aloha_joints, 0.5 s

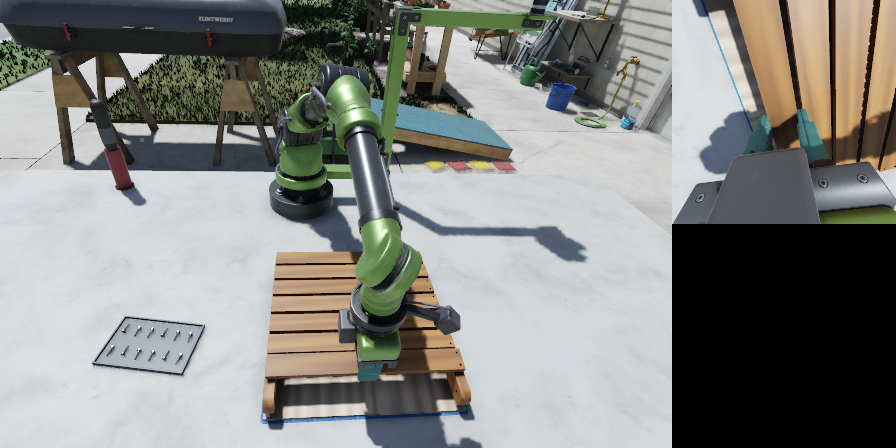R joints -16 54 -11 59 -15 89 69, 528 100 68, -12 1 -99, -99 1 12, 32. Camera 838 10 551, -80 8 -60, 7 100 5
[-0.275, 0.945, -0.201, 1.029, -0.268, 1.556, 1.203, 0.34]

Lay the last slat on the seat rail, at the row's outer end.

[-0.275, 0.947, -0.200, 1.038, -0.262, 1.539, 1.208, 0.49]
